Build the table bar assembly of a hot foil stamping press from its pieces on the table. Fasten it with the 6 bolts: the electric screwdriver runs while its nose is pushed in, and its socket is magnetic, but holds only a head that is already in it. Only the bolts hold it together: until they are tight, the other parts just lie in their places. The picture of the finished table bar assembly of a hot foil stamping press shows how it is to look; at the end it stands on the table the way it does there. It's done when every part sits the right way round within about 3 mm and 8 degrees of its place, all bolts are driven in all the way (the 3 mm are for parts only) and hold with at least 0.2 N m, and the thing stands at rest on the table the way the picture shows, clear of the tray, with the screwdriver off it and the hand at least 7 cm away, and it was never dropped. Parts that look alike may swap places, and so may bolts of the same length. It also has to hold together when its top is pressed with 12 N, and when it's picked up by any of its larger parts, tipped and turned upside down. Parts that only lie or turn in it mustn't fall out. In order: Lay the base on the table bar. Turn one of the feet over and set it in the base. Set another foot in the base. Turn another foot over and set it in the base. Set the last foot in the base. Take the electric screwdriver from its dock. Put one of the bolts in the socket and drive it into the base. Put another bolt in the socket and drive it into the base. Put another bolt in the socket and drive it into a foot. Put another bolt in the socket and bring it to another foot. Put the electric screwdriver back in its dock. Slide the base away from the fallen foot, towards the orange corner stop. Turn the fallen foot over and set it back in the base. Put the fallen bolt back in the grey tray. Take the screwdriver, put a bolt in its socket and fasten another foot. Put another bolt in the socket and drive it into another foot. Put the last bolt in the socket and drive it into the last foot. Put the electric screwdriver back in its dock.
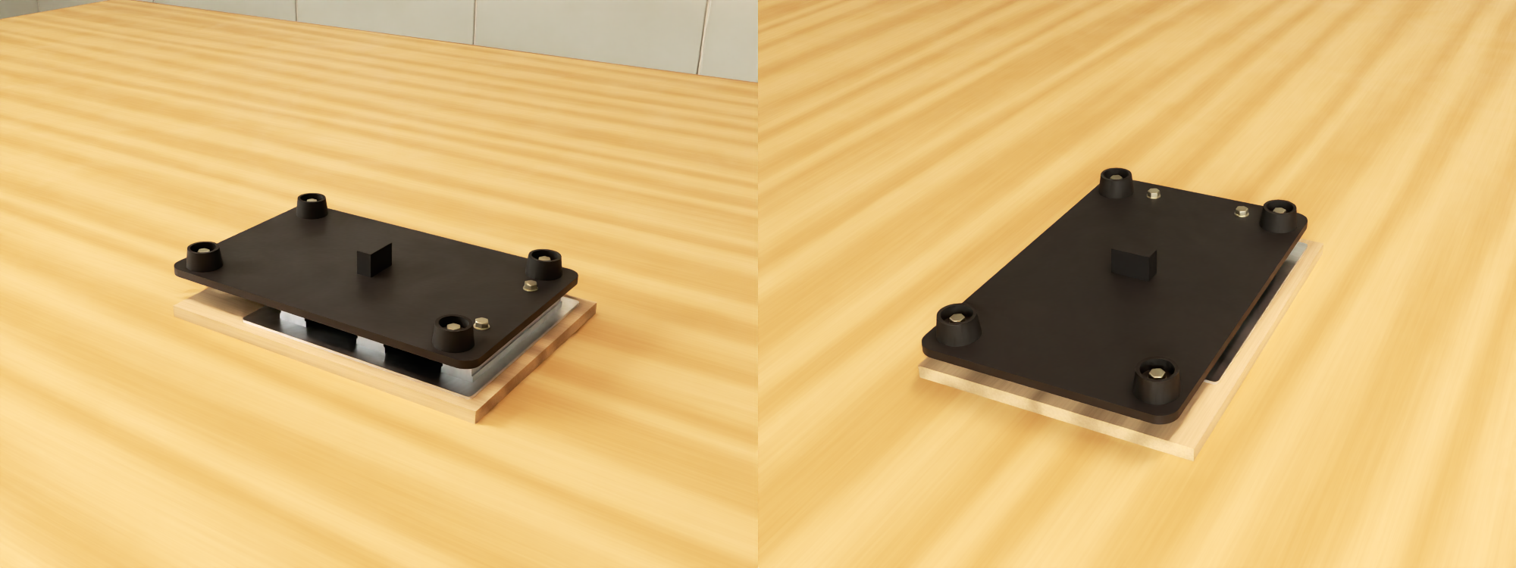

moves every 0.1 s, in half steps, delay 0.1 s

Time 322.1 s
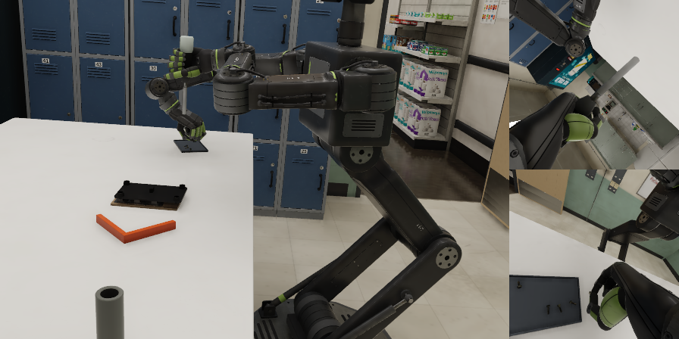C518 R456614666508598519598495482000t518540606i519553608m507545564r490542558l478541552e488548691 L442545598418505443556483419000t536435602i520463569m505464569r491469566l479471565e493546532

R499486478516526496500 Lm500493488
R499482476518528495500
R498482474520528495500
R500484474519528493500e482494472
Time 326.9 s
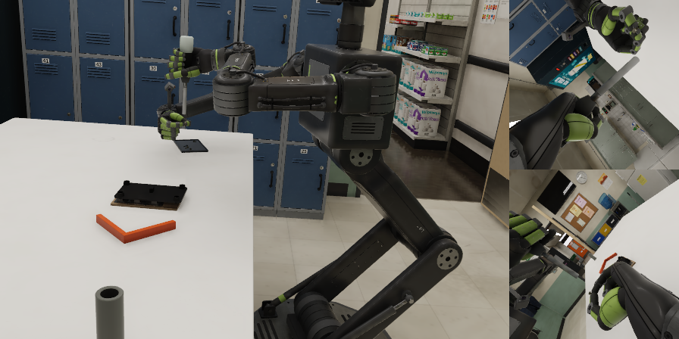C518 R455588616578497437437499422000t518540606i519553608m507545564r490542558l478541552e499572695 L442545598418505443556484418000t535434601i520463569m506464569r491469566l479471565e493547532

R504492485493516493500 Lt498496498
R506492485493516493500
R506494485493516493500
R504494485493516493500 Lm499493488
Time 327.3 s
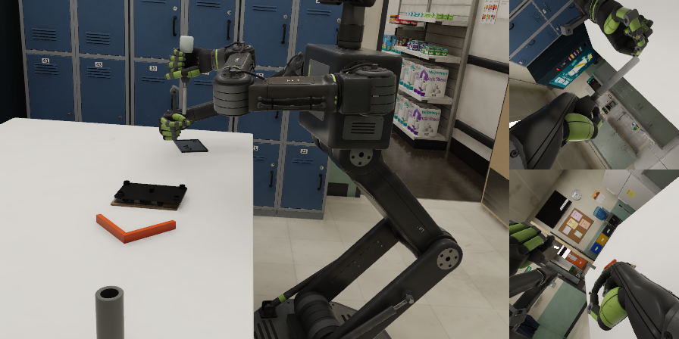C518 R455587613569489429428500430000t518540606i519553608m507545564r490542558l478541552e505577697 L442545598418505443556484419000t535435601i520463569m506464569r491469566l479471565e493547532

R504494483491514493500
R504494485491514493500e527522492
R504494485493516493500
R504492485493516493500t501505497
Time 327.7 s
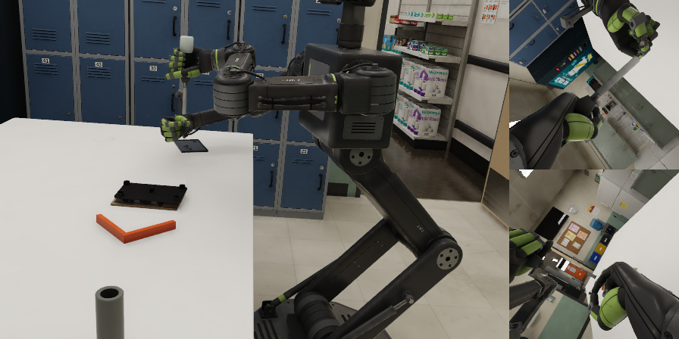C518 R455585610560481422421500439000t517540606i519553608m507545564r490542558l478541552e511582696 L442545598418505443556483419000t535435602i520463569m505464569r491469566l479471565e493546532

R504494485491514495500
R504494487491512495500 Lt499496498l498489482
R504496487493512495500
R503494490495510497500 Lm500493488
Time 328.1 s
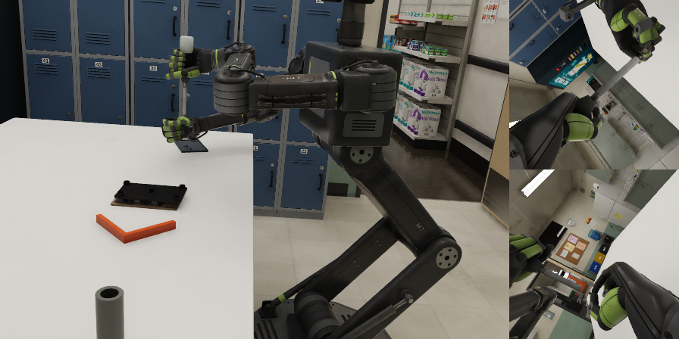C518 R455584606549473417414500449000t518540606i519553608m507545564r490542558l478541552e517588695 L442545598418505443556484419000t535435602i520463569m505464569r491469566l479471565e493546532

hold
hold
hold
hold
hold
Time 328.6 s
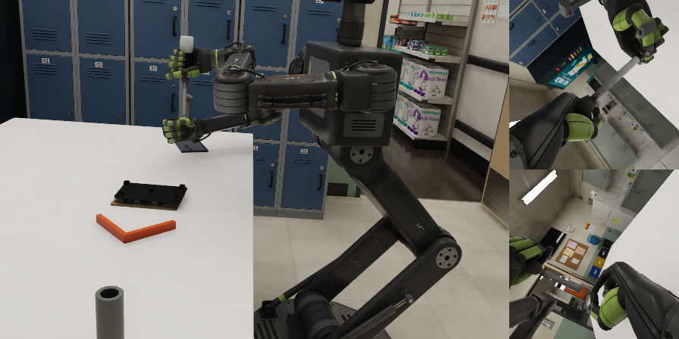C518 R455584605546471416412500452000t518540606i519553608m507545564r490542558l478541552e518589695 L442545598418505443556484419000t536435602i520463569m506464569r491469566l479471565e493546532

Ll499488482
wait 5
Lm501493488
hold
Lt498495497r500489483
Rt502505497
L501500496
L499504494m500493488e499490494
L499506494e499482494
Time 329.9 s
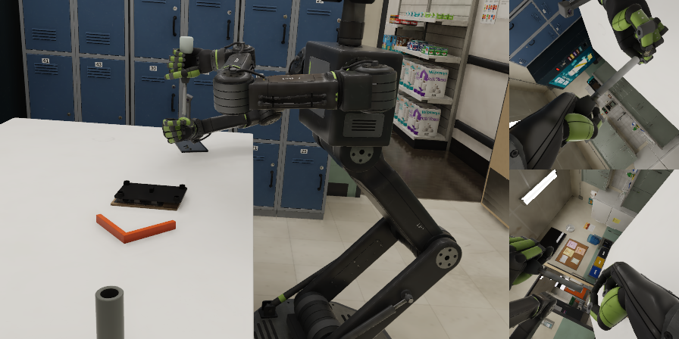C518 R455584605546471416412500452000t518540606i519553608m507545564r490542558l478541552e518589695 L441546598418505443555484418000t535435602i520463569m506464569r492469566l479471565e493545531

Re503506495 L501504494r499489483l498489482
Le500492498
R504498497 Lm499493488
Rt501505497 L502494498
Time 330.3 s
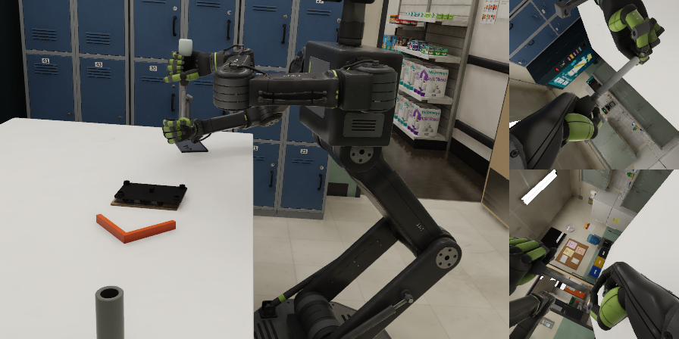C518 R455584605546471416412500452000t518540606i519553608m507545564r490542558l478541552e519589695 L441547597418505443556484419000t535435602i520463569m506464569r491469566l479471565e493544531

hold
Lr498489484
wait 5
Lm500493488l499488482
hold
hold
Lr499489483
Lt499495496
hold
L504498499
L504504499e500494500
L502508498
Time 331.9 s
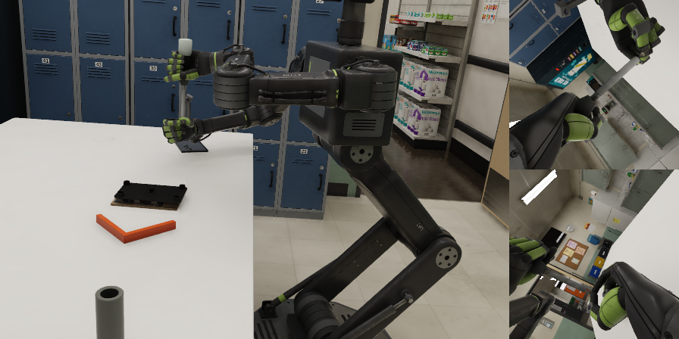C518 R455584605546471416412500452000t518540606i519553608m507545564r490542558l478541552e519589695 L441547597418505443556484419000t536434601i520463569m505464569r491469566l479471565e493543530

L501506496t498496498e500486498
Re499508504 L501506496
L504500499i502491488m501493488e498490502
Ll498489482
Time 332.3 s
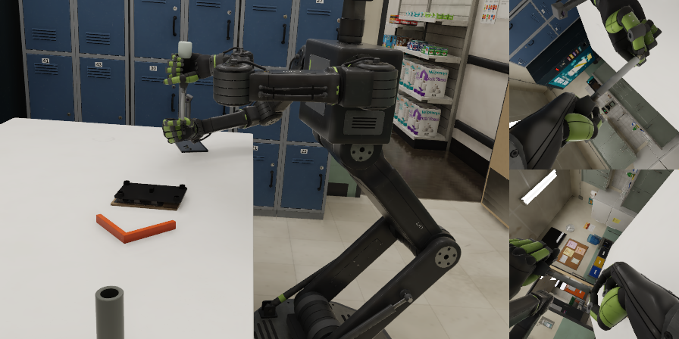C518 R455584605546472416412500452000t518540606i519553608m507545564r490542558l478541552e519589694 L441549597418505443556484418000t535434601i520463569m505464569r491469566l479471565e493542530

L504494501500500500500
hold
hold
Lm500493488
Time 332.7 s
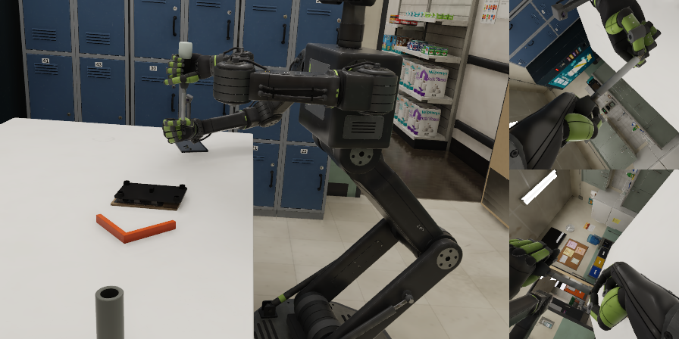C518 R455584605546471416412500452000t518540606i519553608m507545564r490542558l478541552e519590695 L441549597418505443556483419000t535435601i520463569m506464569r491469566l479471565e493540530

L503498495
L505498495
Ll499488482
Rt501504498 L504498499
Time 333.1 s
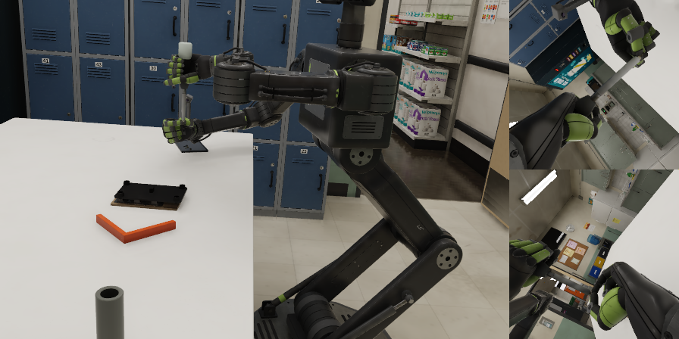C518 R455584605546471416412500452000t518541606i519553609m507545564r490542558l478541552e519590695 L441549597418506443556483419000t535435601i520463569m506464569r491469566l479471565e493540530

L504498501i501492487
L505496503m499493488
hold
Ri501496497
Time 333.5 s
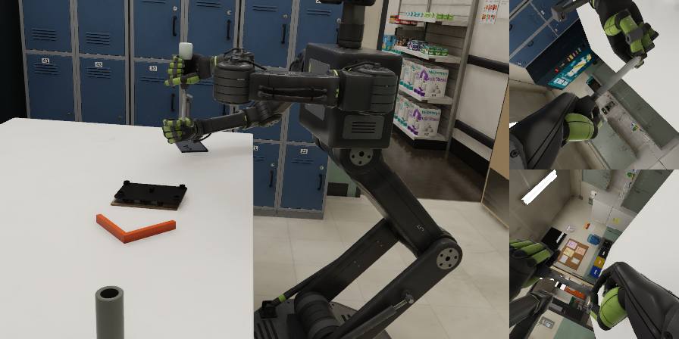C518 R455584605546471416412500452000t518541606i519553609m507545564r490542558l478541552e519590695 L442549597418505443555483419000t535435601i520463569m505464569r491469566l479471565e493540530

hold
Lt499496498
hold
hold
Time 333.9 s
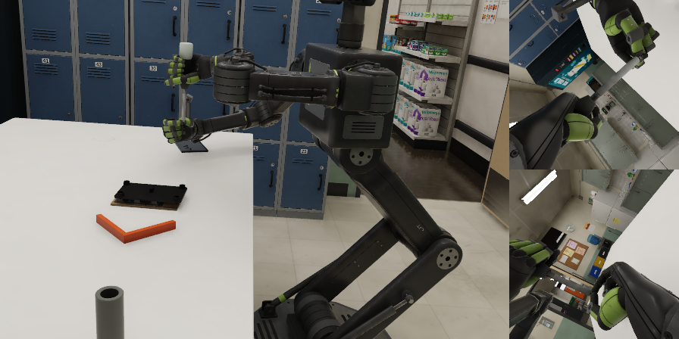C518 R455584605546471416412500452000t518541606i519553609m507545564r490542558l478541552e519590695 L442549597418505443556483419000t535435602i520463569m505464569r491469566l479471565e493540530

Ll498489482
Rt501503499
Rt500503499i500497498m500500501l501500501
Rr500500501 Lm500493489
R502498500t500503499m500500502
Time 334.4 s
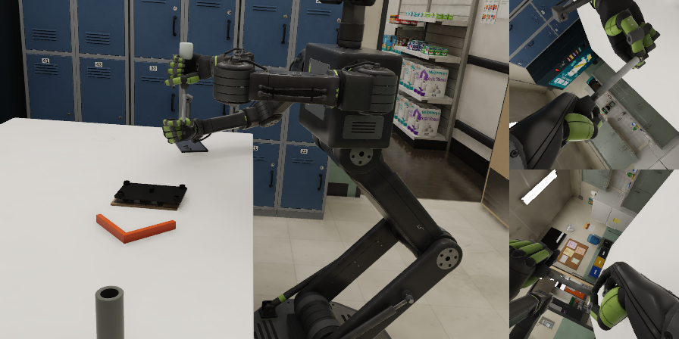C518 R455584605546471416412500452000t518541606i519553608m507545565r490542558l478541552e519590695 L442549597418505443556483419000t535435602i520463569m505464569r491469566l479471565e493540530

Rl500499501 Lr500489483
Rr500499501
R504502497m500499501 Ll499488482
R504508497
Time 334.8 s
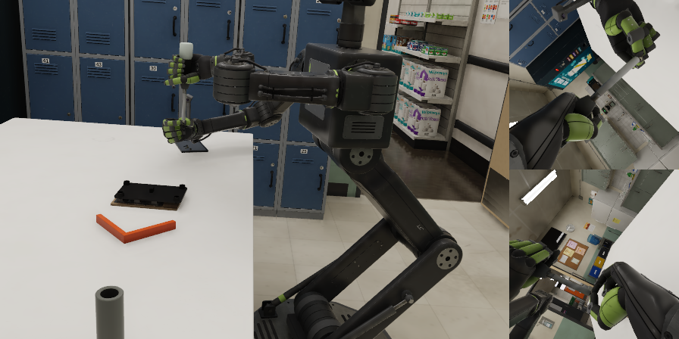C518 R455584605546471416412500452000t518541606i519553608m507544566r490542559l478540554e519590695 L442549597418505443556483419000t536435602i520463569m505464569r491469566l479471565e493540530

R504512497l501500501e507516489
R502512498m500500501 Lm500493488r499489483
R502512498t501502498r500500501e506516487
R502512498
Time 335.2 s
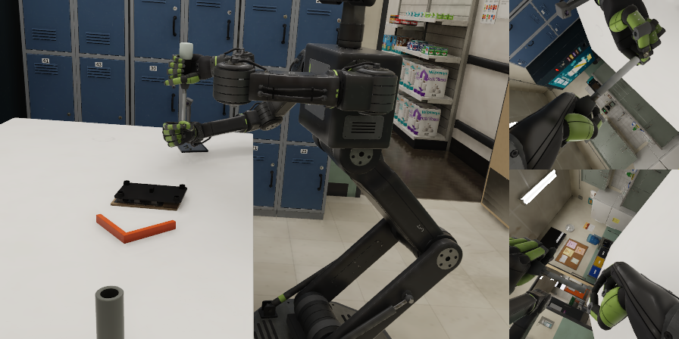C518 R455587605546471416412500452000t518541606i519553608m507543567r490541560l479540554e519592694 L442549597418505443556483419000t536435602i520463569m505464569r491469566l479471565e493541530

R502510498
Rt500502499i500498499
Lt498496497r498489483
hold
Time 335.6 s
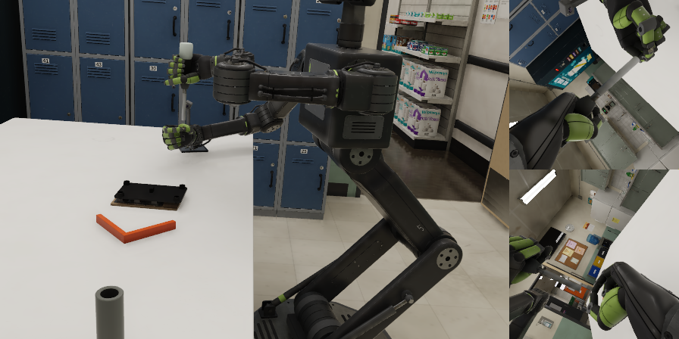C518 R455589605546471416412500452000t518540606i519553608m507544568r490541561l479540555e520594692 L442549597418505443556483419000t536435602i520463569m505464569r491469566l479471565e493540530

hold
Lt498496498
hold
Ll498489482
R504498497
L504494497
L504490497
L502484498
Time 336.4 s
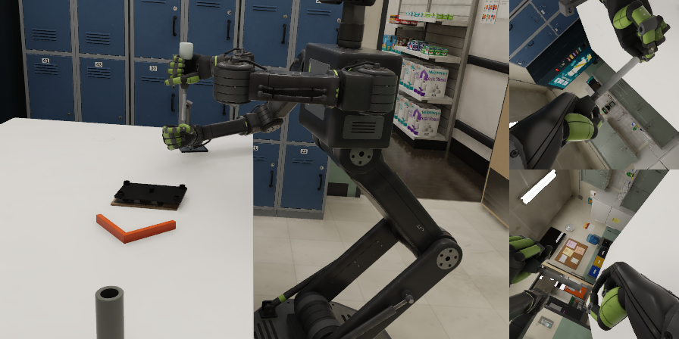C518 R455589605546471416412500452000t518540606i519553608m507544568r490541561l479540555e520594692 L442549597418505443556483419000t535435602i520463569m505464569r491469566l479471565e493540530

L499482496
L499480494i502492487r499489484
L501482496
L502486498l499488482
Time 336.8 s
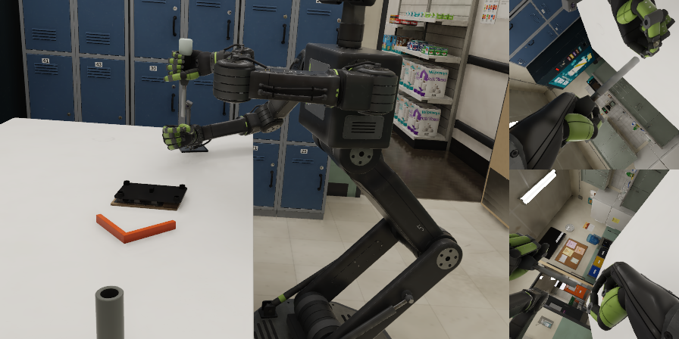C518 R455589605546471416412500452000t518540606i519553608m507544568r490541561l479540555e520594692 L441545597418505443556483419000t535435602i520463569m505464569r491469566l479471565e493539530

hold
hold
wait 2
Ri501497498
Rt501503499i501496498m500500499r500500499l500500499 Lt499496497
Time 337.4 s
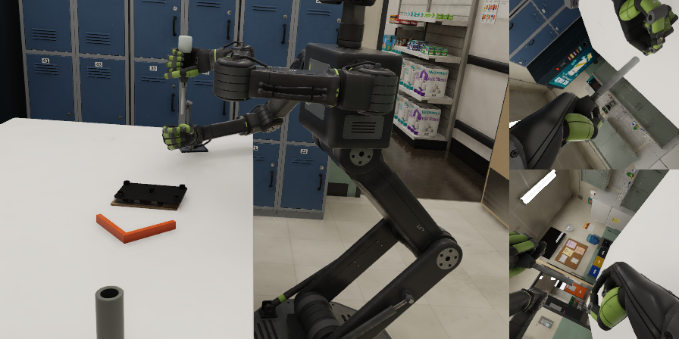C518 R455589605546471416412500452000t518540606i519553608m507544568r490541561l479540555e520594692 L441545597418505443556483419000t535435602i520463569m505464569r491469566l479471565e493538530

R502496500m500501498r500501498l500501499
R502486500t500504498l500501498e504506497
R504478499m500501498r500501498
R504476497 Lr499489483
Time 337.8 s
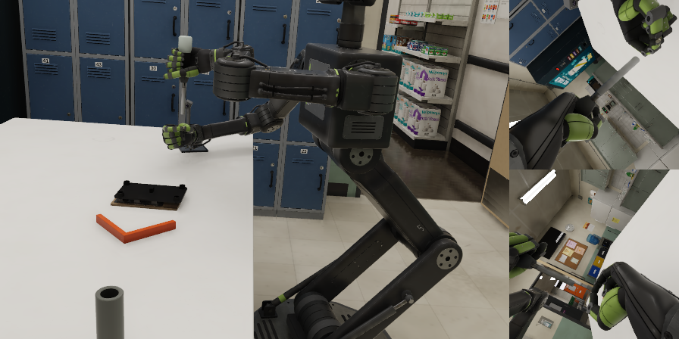C518 R455588605546472416412500452000t518540606i519553608m507544566r490542559l479541553e520595692 L441545597418505443556483419000t536435601i520463569m505464569r491469566l479471565e493538530

R502476500e504502499
hold
R504494497t501504498
Li501491487
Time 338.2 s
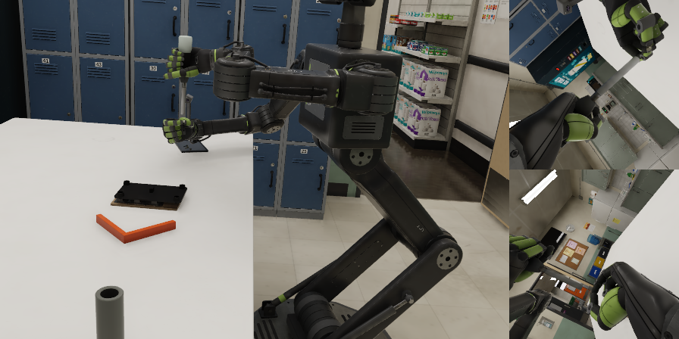C518 R455584605546472416412500452000t518540606i519553608m507545565r490542558l479541552e521595692 L441545597418505443556483419000t536435601i520463569m505464569r491469566l479471565e493538530

hold
Lt498496498l498489482
hold
hold
Lt499495498
hold
hold
hold
hold
hold
hold
Lt498495496l499488482
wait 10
Lm501492489
Lt498496498
hold
hold
Ll498489482
Lm500493488
hold
hold
hold
Lm499493488
hold
Lt499496498
hold
hold
hold
hold
Ll499488482
Ri500497498 Li502492487m500493488
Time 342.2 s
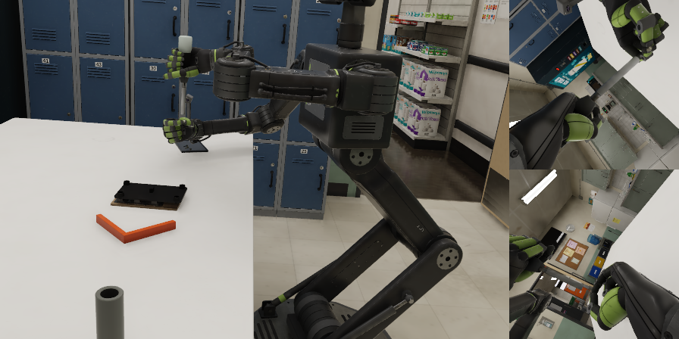C518 R455584605546471416412500452000t518540606i519553608m507545565r490542558l479541552e521595692 L441545597418505443556483419000t535435602i520463569m505464569r491469566l479471565e493538530

Lt498496497
hold
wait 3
R500498500
R492498503507500503500
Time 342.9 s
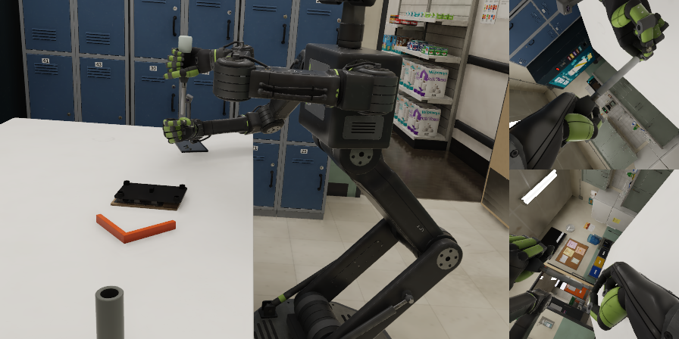C518 R455584605546471416412500452000t518540606i519553608m507545565r490542558l479541552e521595692 L441545597418505443556483419000t535435602i520463569m505464569r491469566l479471565e493538530

R485498506513500508500e488492500
R479500511518500510500 Li501492487
R475500512518500510500e483494494
R474500514520500511500
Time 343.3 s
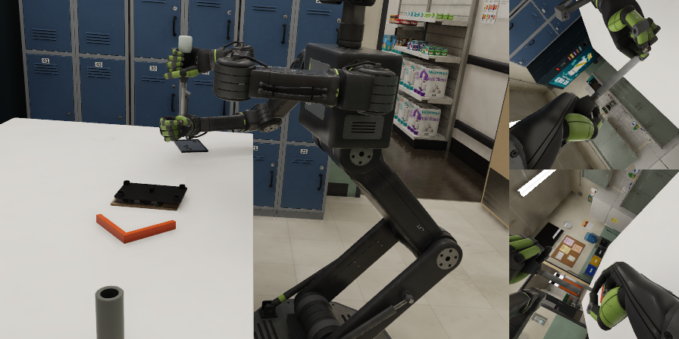C518 R452584606547480414412500452000t518540606i519553608m507545565r490542558l479541552e519593692 L441545597418505443556483419000t535435602i520463569m505464569r491469566l479471565e493538530

R474500514520500511500 Ll498489482
R476500514520500511500
R475500512520500511500 Lt499495497
R476500514520502513500
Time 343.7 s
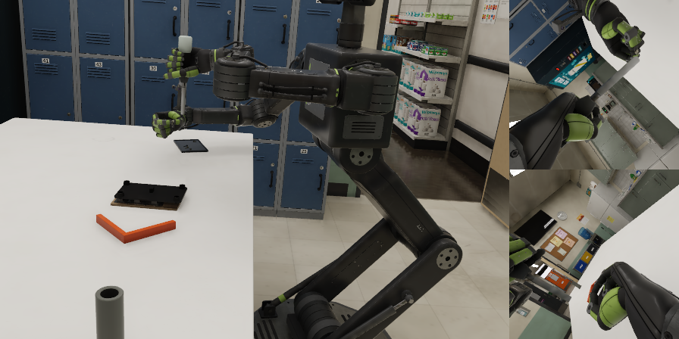C518 R446586610548497413413500451000t518540606i519553608m507545565r490542558l479541552e514590692 L441545597418505443556483419000t535435602i520463569m505464569r491469566l479471565e493538530

R478502515520500513500
R478504517522500511500
R479504519522502511500
R481502521522502513500
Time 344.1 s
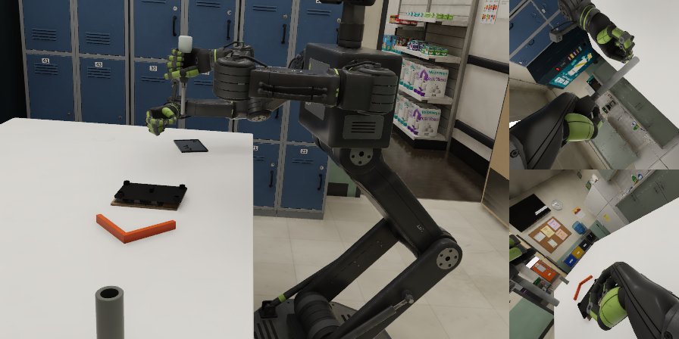C518 R440588614548515413412500452000t518540606i519553608m507545565r490542558l479541552e509585694 L441545597418505443556483419000t535435602i520463569m505464569r491469566l479471565e493538530

R483502521522502513500
R483504523522504513500
R486506526522504513500 Lm501493488l499488482
R490506530524504513500
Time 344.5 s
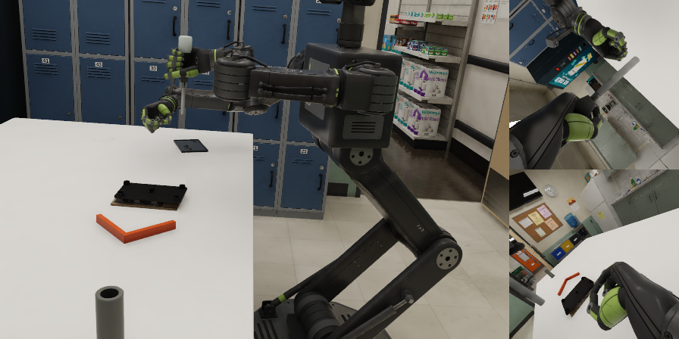C518 R436590619544533417411500453000t518540606i519553608m507545565r490542558l479541552e507580696 L441545597418505443556483419000t535435602i520463569m505464569r491469566l479471565e493538530

R492508531526506512500
R495506533526506512500 Lm500493488
R497506533526506512500
R499508533526506514500t501505497
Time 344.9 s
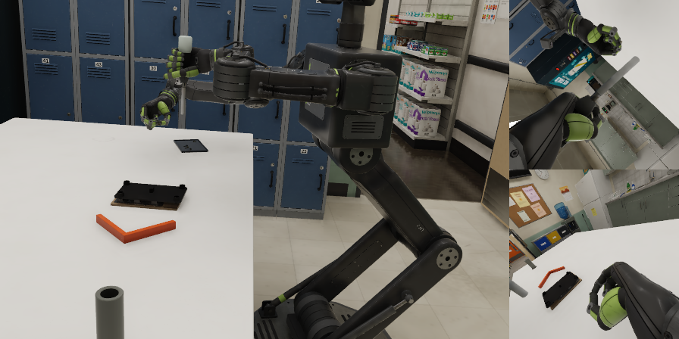C518 R433593626537552423410500457000t518540606i519553608m507545565r490542558l479541552e508574700 L441545597418505443556483419000t536435602i520463569m506464569r491469566l479471565e493538530

R501508532528506514500
R501508534528506512500
R501506534526506512500
R505508532526506510500
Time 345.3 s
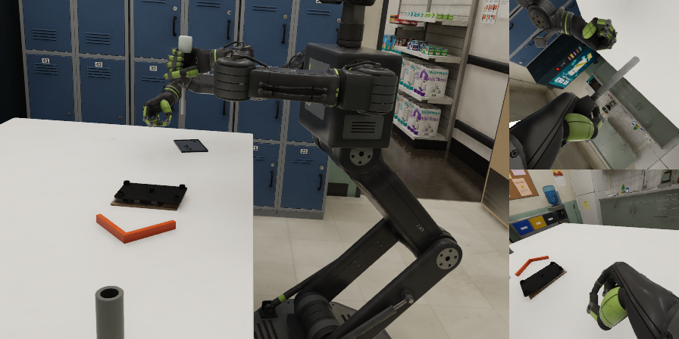C518 R432596635527570434408500461000t518540606i519553608m507545565r490542558l479541552e511568705 L441545597418505443556483419000t536435602i520463569m506464569r491469566l479471565e493538530

R504510530526506510500
R502510528526504510500 Lt498496498m499493488
R502510526525504508500
R502510526523506509500
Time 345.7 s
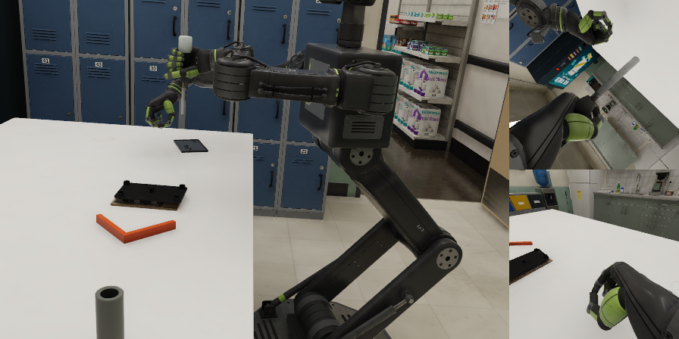C518 R432599642519584449406500465000t518540606i519553608m507545565r490542558l479541552e514563709 L441545597418505443556483419000t535435602i520463569m506464569r491469566l479471565e493538530

R500510528523506509500
R500510528523504509500 Ll498489482
R502508526523504509500
R502508526523506507500
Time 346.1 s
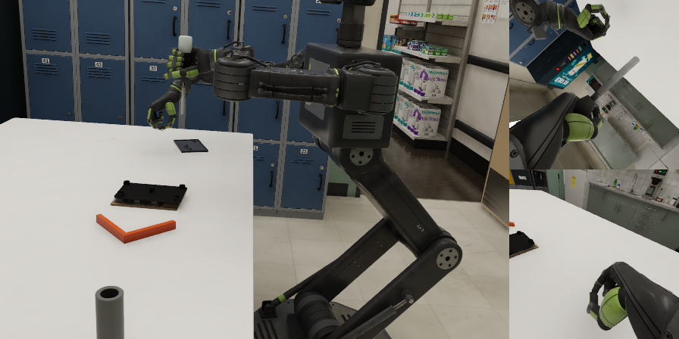C518 R431602649512593464405500469000t518540606i519553608m507545565r490542558l479541552e515560711 L441545597418505443556483419000t535435602i520463569m505464569r491469566l479471565e493538530

R502508528521506507500 Lm500493488
R503514538517506506500
R505520550513508504500
R506522556508510503500 L504496499t499495497
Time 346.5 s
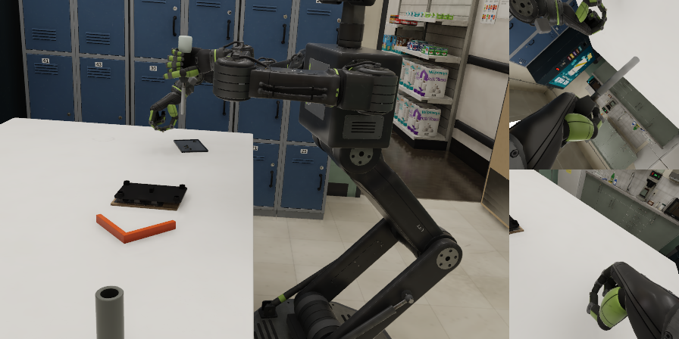C518 R431606657506598479404500473000t518540606i519553608m507545565r490542558l479541552e518557712 L441545597418505443556483419000t535435602i520463569m505464569r491469566l479471565e493538530

R510522557506510501500
R514522557502510500500
R518522554500508500500 Ll499488482
R523518549500508500500
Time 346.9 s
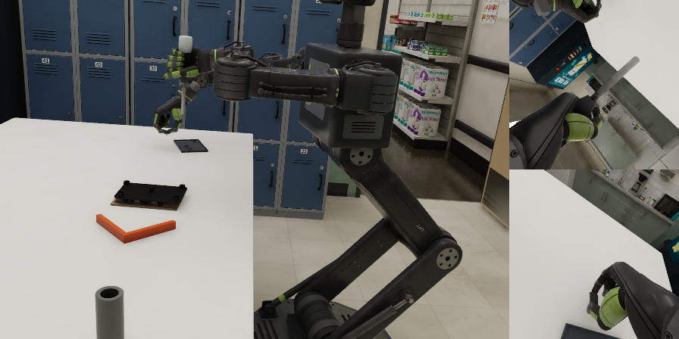C518 R433611670504598483402500480000t518540606i519553608m507545565r490542558l479541552e523551716 L441545597418505443556483419000t536435602i520463569m505464569r491469566l479471565e493538530

R531514544502510500500
R538512541500510500500
R544512538500508500500
R549512533500508500500 Lt498495497
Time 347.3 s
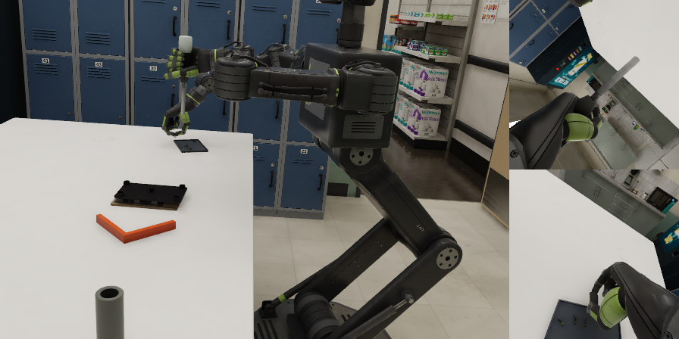C518 R439615680503598482401500487000t518540606i519553608m507545565r490542558l479541552e528541718 L441545597418505443556483419000t536435602i520463569m505464569r491469566l479471565e493538530

R551510529500510500500
R546510528500508500500
R540514523500506500500e516478500
R526522514
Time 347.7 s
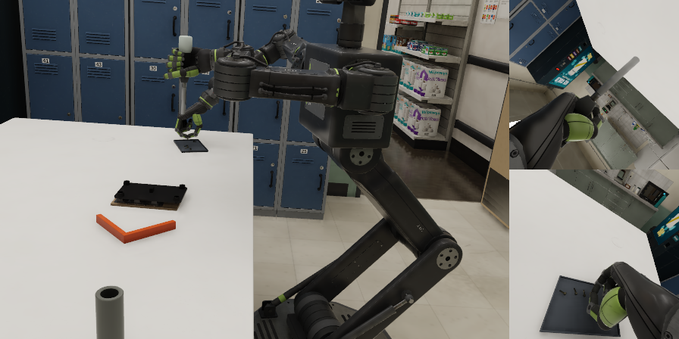C518 R449618688501598482400500494000t518540606i519553608m507545565r490542558l479541552e533529719 L441544597418505443556483419000t535435602i520463569m505464569r491469566l479471565e493538530

R513522504500502500500
R506516499
R503512495
R501510496 Lm501493488
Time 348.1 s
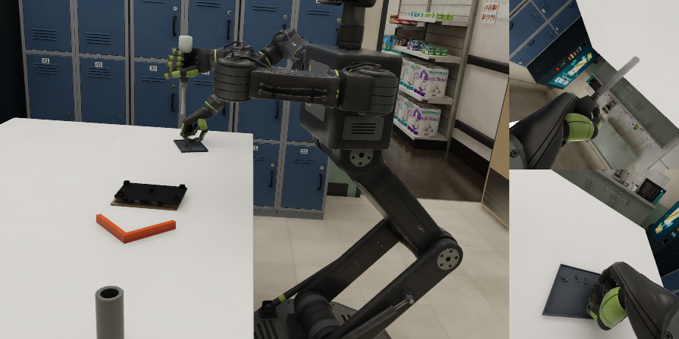C518 R453623690501598482400500496000t518540606i519553608m507545565r490542558l479541552e534530719 L441544597418505443556483419000t535435602i520463569m505464569r491469566l479471565e493539530

R502508498t500503499i500498499 Ll498489482
Rt500501500i500499500 Ll499489482
Rt500498500i500501500 Lm500493488r498489484l498489482
Rt500496500i500503500
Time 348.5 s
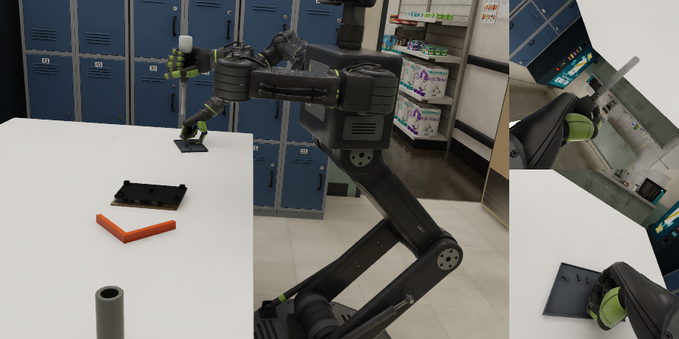C518 R452625690501598482400500496000t518540606i519553608m507545565r490542558l479541552e533531719 L441544597418505443556483419000t535435602i520463569m506464569r491469566l479471565e493539530

Rt500497500
Ri500503500m500499504r500500502l500499502
Rt499497500i499504500m500500506l500500503
Rm499500506r500497504l500499503
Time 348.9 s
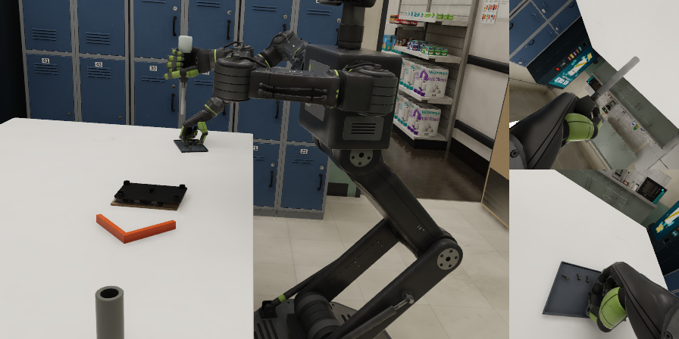C518 R452625690501598482400500496000t518537606i519556608m507544566r490542558l479541553e533532719 L441545597418505443556483419000t535435602i520463569m506464569r491469566l479471565e493539530

Rm499499505r500499503 Ll499488482
Rr500501503l500500502
Rm500500502r500501503l500500502 Lr499489484
Lm499493488
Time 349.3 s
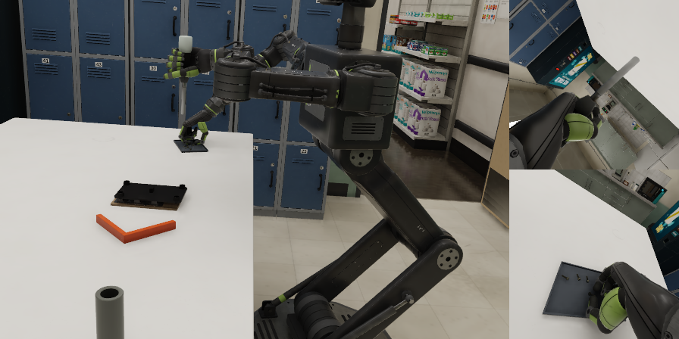C518 R452625690501598482400500496002t517534606i518560608m506543573r490541563l478540556e533532719 L441545597418505443556483419000t535435602i520463569m506464569r491469566l479471565e493539530

Rl500500502
Rm500500501r500499501
Rr500499501l501499502 Lt499495496
Rr500499501
R502490498 Lm500493488
R502480498
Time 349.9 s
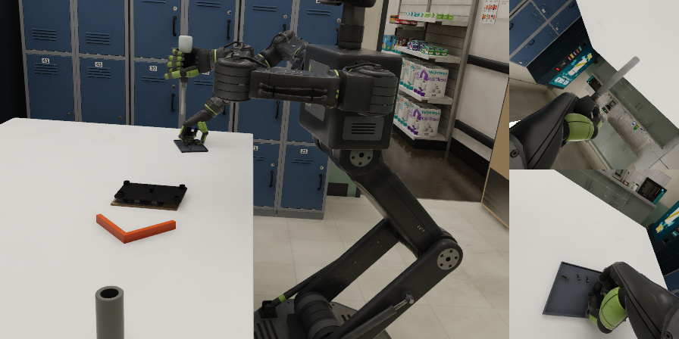C518 R452625690501598482400500496002t517534606i518560608m506543574r490540566l479539560e533532719 L441545597418505443556483419000t536434601i520463569m505464569r491469566l479471565e493539530

R502470498
R502462498
R501462496 Lt498496498
R501468496
